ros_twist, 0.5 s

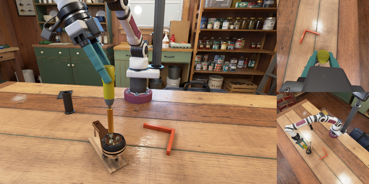R 484 -21 280, 0 46 -89, 100 1 0, 34. Camera 861 99 395, -92 -10 -38, -12 99 1

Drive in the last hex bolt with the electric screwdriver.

twist: {linear: {x: 0.001, y: 0.001, z: -0.008}, angular: {x: 0.00, y: 0.00, z: 0.00}}
gripper: {position: 0.024}
